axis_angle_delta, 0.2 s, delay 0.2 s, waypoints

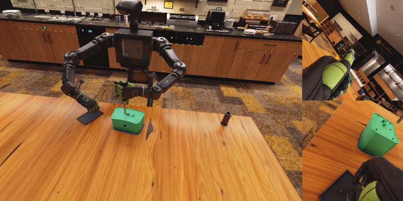R 523 -178 33, -18 5 -98, 15 99 2, 2, tips 18 34 106, 18 60 108, 7 43 74, -10 41 66, -22 39 59. L 601 24 312, -36 -93 9, -93 35 -14, 0, tips 55 -100 78, 22 -39 74, 5 -35 73, -11 -34 72, -29 -46 78. Base. Camera 1303 288 748, -80 -8 -59, -13 99 5

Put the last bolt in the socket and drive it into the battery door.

right position: 0.0 0.1 -0.8; rotation: -0.03 0.05 1.00 9.5; gripper: 0.2; thumb: 0.0 0.0 0.0; index: 0.0 0.0 0.0; middle: 0.0 0.0 -0.1; ring: 0.0 0.0 0.0; little: 0.0 0.0 0.0
left position: -0.1 0.1 0.1; rotation: 0.77 -0.63 0.08 0.2; thumb: 0.1 0.0 0.0; index: 0.0 -0.2 -0.3; middle: 0.0 -0.3 -0.4; ring: 0.0 -0.2 -0.4; little: 0.0 0.0 -0.2
base: 0.0 0.0 0.0
